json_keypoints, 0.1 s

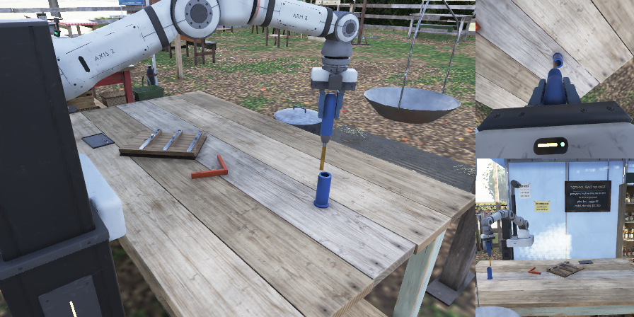R -130 -714 289, 1 1 -100, -69 -73 -1, 32. Base. Camera -691 7 578, 73 -53 -44, -59 -81 0
{"arm": {"points": [-131.2, -714.3, 409.3, -112.3, -694.7, 289.5, -148.0, -732.6, 289.0]}, "base": [0.0, 0.0, 0.000]}

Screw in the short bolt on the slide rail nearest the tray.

{"arm": {"points": [-95.2, -703.9, 427.8, -87.3, -696.0, 307.9, -101.1, -710.6, 307.7]}}
